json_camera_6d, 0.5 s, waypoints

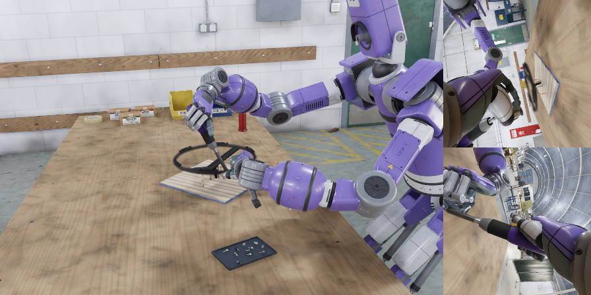R -103 -43 1257, -61 78 -11, 26 7 -96, 0, tips 65 96 79, 21 41 89, 5 35 79, -11 29 68. L 13 73 1303, -69 19 70, -59 43 -69, 0, tips 18 -39 107, 20 -51 108, 7 -45 63, -10 -43 56. Base. Camera 646, -4 -95 -32
{"right": {"position": [-0.103, -0.043, 1.257], "rotation": [0.746, 0.620, 0.243, 0.257, 0.068, -0.964], "gripper": 0.000, "thumb": [0.065, 0.096, 0.079], "index": [0.021, 0.041, 0.089], "middle": [0.005, 0.035, 0.079], "ring": [-0.011, 0.029, 0.068]}, "left": {"position": [0.013, 0.073, 1.303], "rotation": [0.426, 0.886, 0.185, -0.585, 0.425, -0.690], "gripper": 0.000, "thumb": [0.018, -0.039, 0.107], "index": [0.020, -0.051, 0.108], "middle": [0.007, -0.045, 0.063], "ring": [-0.010, -0.043, 0.056]}, "base": [0.000, 0.000, 0.000]}

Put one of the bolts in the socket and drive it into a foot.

{"right": {"position": [-0.103, -0.044, 1.257], "rotation": [0.748, 0.618, 0.241, 0.255, 0.068, -0.965], "gripper": 0.000, "thumb": [0.064, 0.096, 0.080], "index": [0.021, 0.041, 0.081], "middle": [0.005, 0.037, 0.070], "ring": [-0.011, 0.032, 0.062]}, "left": {"position": [0.012, 0.074, 1.300], "rotation": [0.426, 0.888, 0.171, -0.387, 0.350, -0.853], "gripper": 0.000, "thumb": [0.020, -0.051, 0.100], "index": [0.021, -0.040, 0.100], "middle": [0.007, -0.045, 0.063], "ring": [-0.010, -0.043, 0.056]}, "base": [0.000, 0.000, 0.000]}
